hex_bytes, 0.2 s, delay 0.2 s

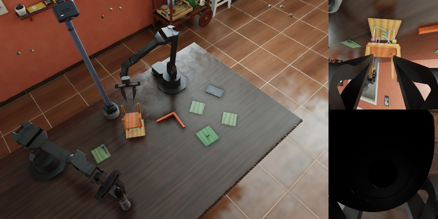R -232 1134 310, 54 78 -31, -51 0 -86, 36. L -242 1153 881, 11 67 -74, 99 0 15, 36. Camera 1317, -3 82 57, 100 3 0

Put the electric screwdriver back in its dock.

7EE7FE8178008008008687FD7FE7FD80080080073A
